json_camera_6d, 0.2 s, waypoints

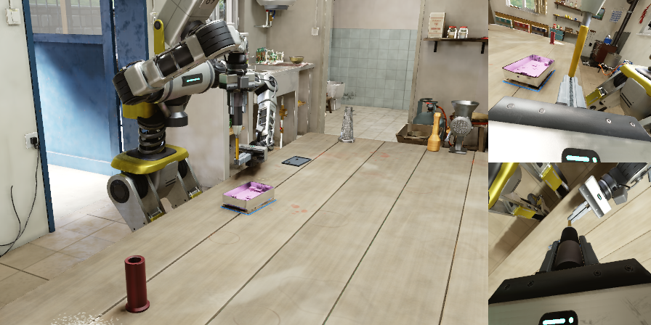R -23 -174 1584, -1 96 29, 82 -16 54, 36. L -19 -4 1644, -46 31 -83, -89 -13 44, 2. Base. Camera 553, 1 -96 -29
{"right": {"position": [-0.023, -0.174, 1.584], "rotation": [-0.567, -0.242, 0.787, 0.823, -0.161, 0.544], "gripper": 0.036}, "left": {"position": [-0.019, -0.004, 1.644], "rotation": [-0.025, -0.943, -0.332, -0.889, -0.131, 0.440], "gripper": 0.002}, "base": [0.000, 0.000, 0.000]}

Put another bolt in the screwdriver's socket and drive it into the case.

{"right": {"position": [-0.023, -0.175, 1.584], "rotation": [-0.566, -0.244, 0.788, 0.825, -0.162, 0.542], "gripper": 0.026}, "left": {"position": [-0.019, -0.005, 1.644], "rotation": [-0.024, -0.944, -0.330, -0.889, -0.131, 0.440], "gripper": 0.005}, "base": [0.000, 0.000, 0.000]}
